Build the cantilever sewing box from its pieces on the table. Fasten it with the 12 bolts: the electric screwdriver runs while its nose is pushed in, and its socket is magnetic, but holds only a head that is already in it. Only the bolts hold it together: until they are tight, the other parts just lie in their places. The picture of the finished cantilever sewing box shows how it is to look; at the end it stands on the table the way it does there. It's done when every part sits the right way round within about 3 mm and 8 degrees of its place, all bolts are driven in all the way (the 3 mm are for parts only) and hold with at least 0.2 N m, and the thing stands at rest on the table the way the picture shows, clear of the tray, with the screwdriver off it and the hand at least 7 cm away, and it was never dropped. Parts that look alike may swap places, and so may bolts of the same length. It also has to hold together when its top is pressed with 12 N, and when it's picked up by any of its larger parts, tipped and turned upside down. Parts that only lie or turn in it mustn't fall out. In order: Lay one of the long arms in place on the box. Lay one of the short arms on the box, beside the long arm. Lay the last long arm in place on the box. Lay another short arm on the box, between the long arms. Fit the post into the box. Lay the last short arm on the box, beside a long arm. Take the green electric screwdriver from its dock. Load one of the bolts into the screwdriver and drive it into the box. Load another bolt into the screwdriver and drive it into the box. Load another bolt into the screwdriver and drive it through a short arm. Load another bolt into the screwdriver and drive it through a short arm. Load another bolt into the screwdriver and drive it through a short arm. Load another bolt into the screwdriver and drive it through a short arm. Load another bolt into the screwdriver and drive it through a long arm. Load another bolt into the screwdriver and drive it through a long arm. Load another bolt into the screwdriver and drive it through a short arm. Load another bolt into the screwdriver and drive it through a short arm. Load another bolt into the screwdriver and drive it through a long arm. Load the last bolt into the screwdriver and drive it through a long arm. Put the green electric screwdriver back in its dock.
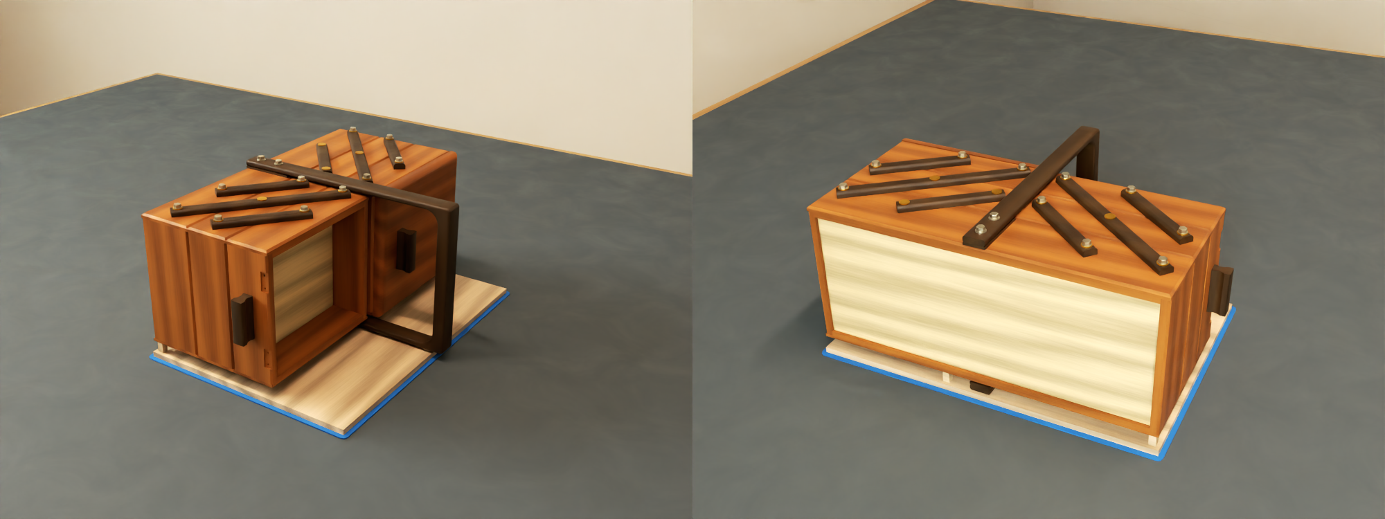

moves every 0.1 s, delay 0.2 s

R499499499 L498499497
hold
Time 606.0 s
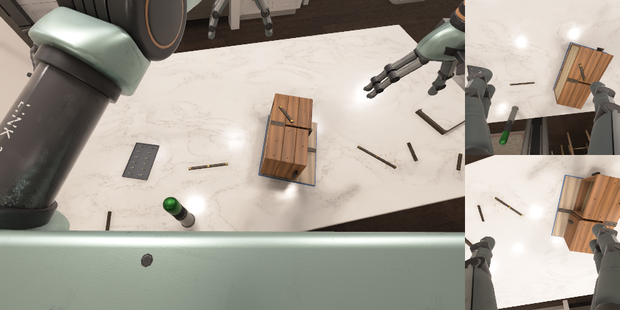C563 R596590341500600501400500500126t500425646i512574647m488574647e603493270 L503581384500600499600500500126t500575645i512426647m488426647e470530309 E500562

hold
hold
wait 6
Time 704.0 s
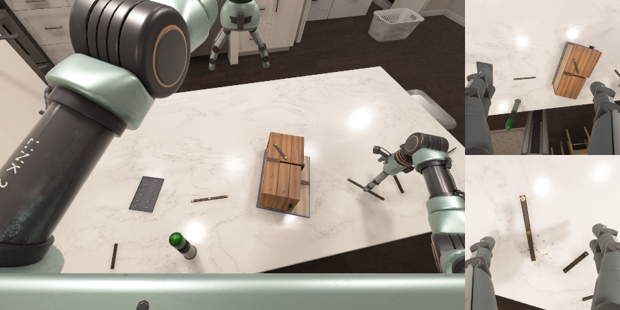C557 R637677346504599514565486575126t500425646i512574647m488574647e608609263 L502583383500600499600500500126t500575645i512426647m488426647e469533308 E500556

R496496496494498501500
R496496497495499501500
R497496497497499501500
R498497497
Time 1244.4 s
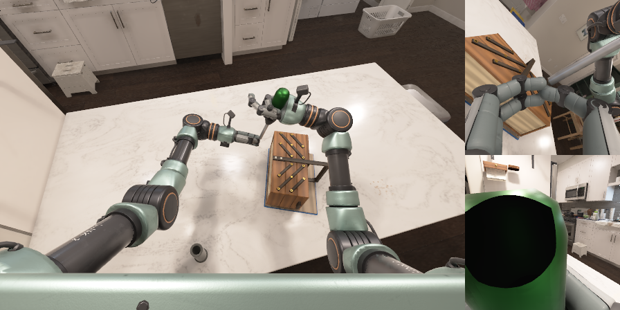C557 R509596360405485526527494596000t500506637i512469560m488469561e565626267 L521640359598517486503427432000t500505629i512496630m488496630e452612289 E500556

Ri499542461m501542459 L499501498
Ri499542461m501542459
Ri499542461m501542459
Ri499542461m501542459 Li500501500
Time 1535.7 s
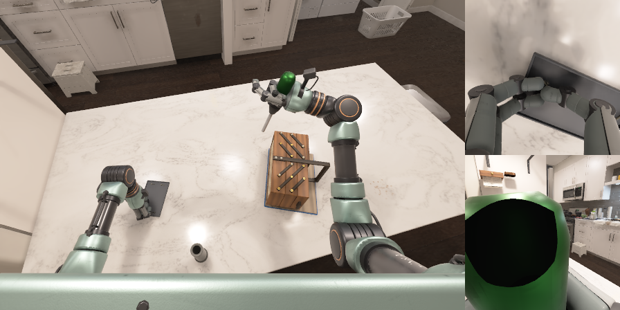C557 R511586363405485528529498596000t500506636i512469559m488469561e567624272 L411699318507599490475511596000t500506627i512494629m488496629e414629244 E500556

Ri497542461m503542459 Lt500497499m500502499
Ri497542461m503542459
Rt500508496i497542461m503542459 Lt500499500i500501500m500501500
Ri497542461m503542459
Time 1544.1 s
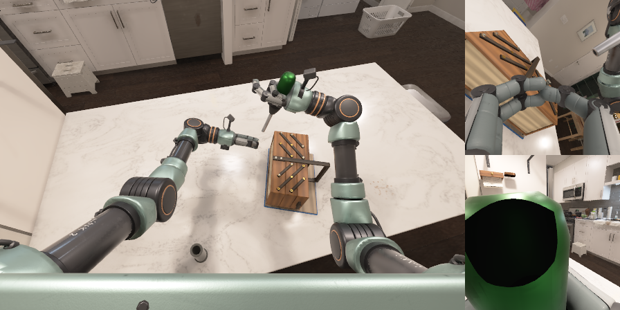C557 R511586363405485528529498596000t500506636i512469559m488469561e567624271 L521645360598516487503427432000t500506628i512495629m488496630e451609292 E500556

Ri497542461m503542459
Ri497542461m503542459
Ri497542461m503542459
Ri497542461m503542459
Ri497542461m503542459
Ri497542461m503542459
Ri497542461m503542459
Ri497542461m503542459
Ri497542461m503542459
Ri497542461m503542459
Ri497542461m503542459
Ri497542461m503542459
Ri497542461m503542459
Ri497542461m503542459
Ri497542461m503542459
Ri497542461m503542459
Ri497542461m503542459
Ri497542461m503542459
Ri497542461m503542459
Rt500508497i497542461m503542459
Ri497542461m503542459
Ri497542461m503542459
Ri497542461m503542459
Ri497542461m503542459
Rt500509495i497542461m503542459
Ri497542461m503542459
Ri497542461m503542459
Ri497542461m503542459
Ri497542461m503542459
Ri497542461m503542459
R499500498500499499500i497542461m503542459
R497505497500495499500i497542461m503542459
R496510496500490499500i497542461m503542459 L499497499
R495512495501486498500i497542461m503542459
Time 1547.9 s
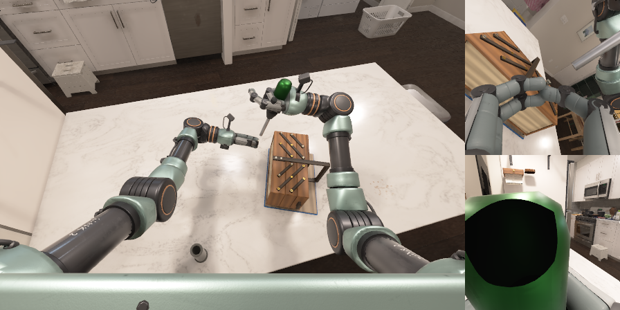C557 R509593360401486506507496600000t500506637i512469559m488469561e565621277 L521644360598516487503427432000t500506628i512495629m488496630e451609292 E500556

R499504495501491498500i497542461m503542459 L499496498
R500503496501495498500i497542461m503542459
R500502497i497542461m503542459
R500500498500499499500i497542461m503542459
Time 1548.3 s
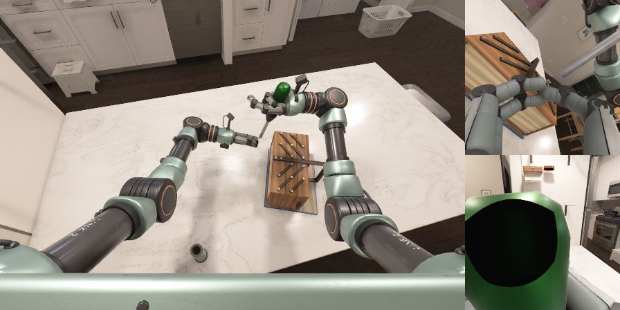C557 R509596358401487490490495599000t500507636i512469559m488469561e564617284 L520643360598516487503427432000t500506628i512495629m488496630e451609292 E500556

R499499498500499499500i497542461m503542459
Ri497542461m503542459
Rt500508496i497542461m503542459
Ri497542461m503542459
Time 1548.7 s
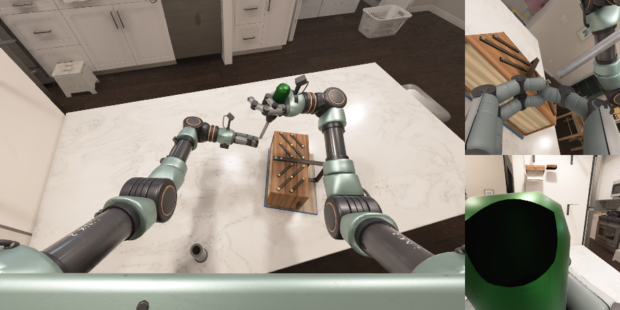C557 R509597357402487488489495599000t500507636i512469559m488469561e564617285 L520643360598516487503427432000t500506628i512495629m488496630e451609292 E500556

Ri497542461m503542459
Ri497542461m503542459
Ri497542461m503542459
Ri497542461m503542459
Ri497542461m503542459
Ri497542461m503542459
Ri497542461m503542459
Rt500508497i497542461m503542459
Ri497542461m503542459
Ri497542461m503542459
Rt500508496i497542461m503542459
Ri497542461m503542459
Ri497542461m503542459
Ri497542461m503542459
Ri497542461m503542459
Ri497542461m503542459
Rt500509495i497542461m503542459
Ri497542461m503542459
Ri497542461m503542459
Ri497542461m503542459
Ri497542461m503542459
Ri497542461m503542459
Ri497542461m503542459
Ri497542461m503542459 L500498498
Rt500508496i497542461m503542459 L501496497
Ri497542461m503542459 L502494496500501501500
Ri497542461m503542459 L501494496
Ri497542461m503542459 L501494497
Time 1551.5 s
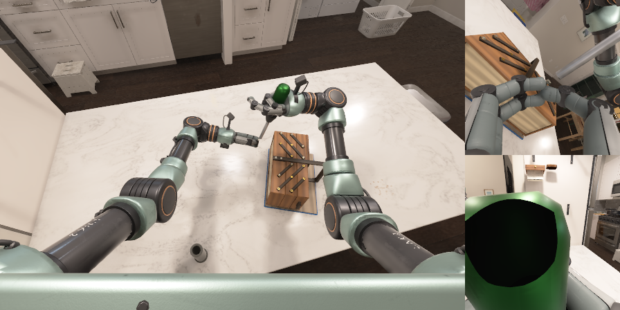C557 R509597357402487488489495599000t500507636i512469559m488469561e564617285 L521643360598516487503427432000t500506628i512495629m488496630e452609291 E500556

Ri497542461m503542459 L501495498
Ri497542461m503542459 L500495498
Ri497542461m503542459
Ri497542461m503542459 L500498498
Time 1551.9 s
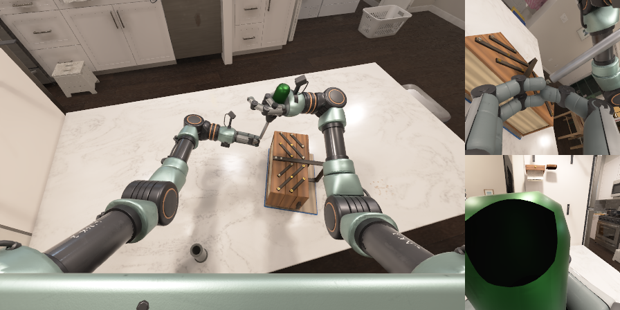C557 R509597357402487488489495599000t500507636i512469559m488469561e564617285 L521641359598517486503427432000t500506628i512495629m488496630e452610291 E500556

Ri497542461m503542459 L501498498
Ri497542461m503542459
Ri497542461m503542459 L499499499
Ri497542461m503542459
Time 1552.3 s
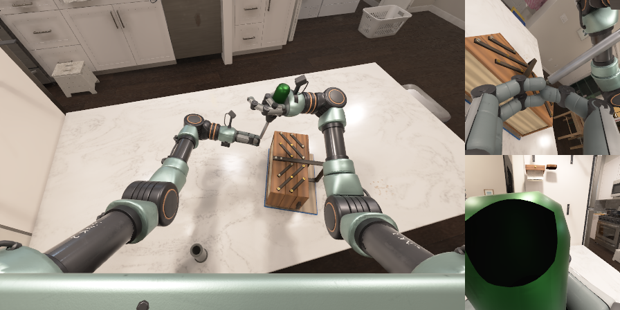C557 R509597357402487488489495599000t500507636i512469559m488469561e564617285 L522640359598517486503427432000t500506628i512495629m488496630e452610290 E500556

Ri497542461m503542459 L498498498
Ri497542461m503542459 L498498496
Ri497542461m503542459 L499499498
Ri497542461m503542459 L500498500
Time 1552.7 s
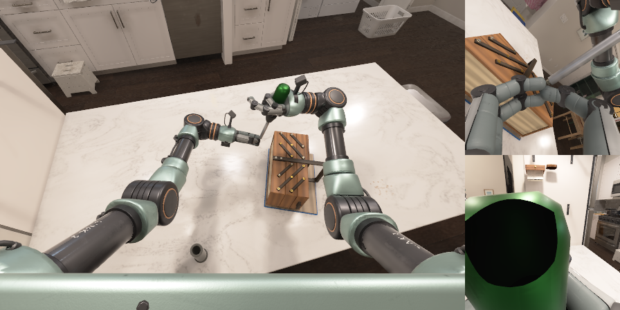C557 R509597357401487488489495599000t500507636i512469559m488469561e564617285 L522641360598517486503427432000t500506628i512496629m488496630e452610290 E500556

Ri497542461m503542459 L499497499
Ri497542461m503542459
Ri497542461m503542459 L500499497
Rt500507497i497542461m503542459
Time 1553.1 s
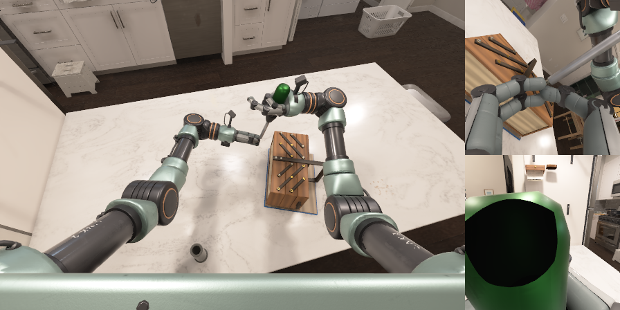C557 R509597357402487488489495599000t500507636i512469559m488469561e564617285 L521640360598517486503427432000t500506628i512495629m488496630e452610290 E500556

Ri497542461m503542459 L501498498
Ri497542461m503542459 L500497499
Ri497542461m503542459
Rt500508496i497542461m503542459 L499497498
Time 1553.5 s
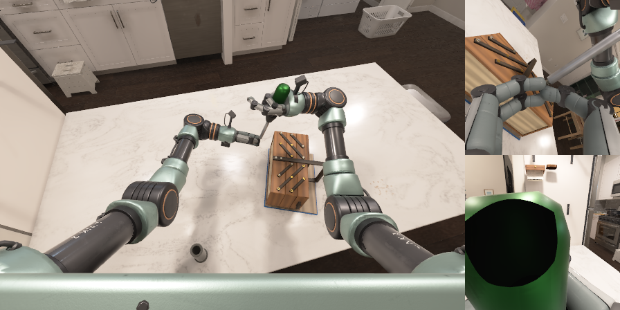C557 R509597357402487488489495599000t500506636i512469559m488469561e564617285 L522640359598517486503427432000t500506628i512495629m488496630e452610290 E500556

Ri497542461m503542459
Ri497542461m503542459
Ri497542461m503542459
Ri497542461m503542459 L499500498
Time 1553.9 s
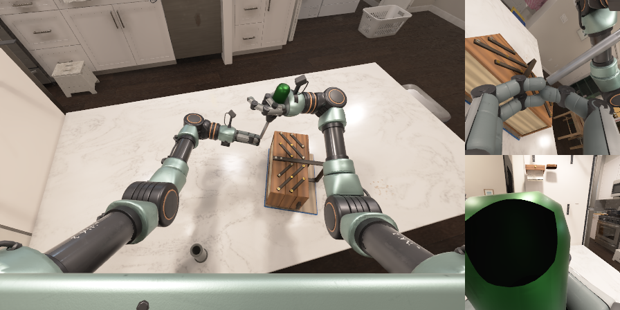C557 R509597357401487488489495599000t500506637i512469559m488469561e564617285 L522640359598517486503427432000t500506628i512495629m488496630e452611290 E500556

Ri497542461m503542459 L499502498
Ri497542461m503542459 L498502498
Ri497542461m503542459 L499502499
Ri497542461m503542459 L499501498
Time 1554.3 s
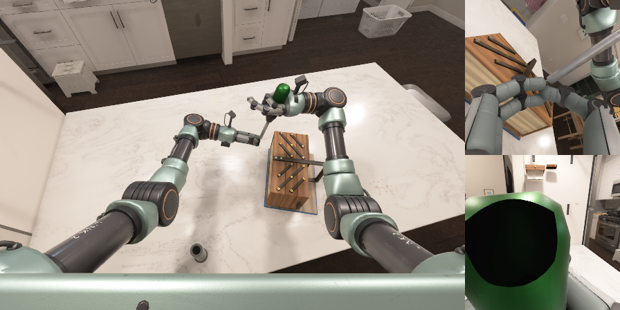C557 R509597357401487488489495599000t500506637i512469559m488469561e564617285 L522641359598517486503427432000t500506628i512495629m488496630e452610290 E500556

Ri497542461m503542459 L499499498
Ri497542461m503542459
Ri497542461m503542459
Ri497542461m503542459
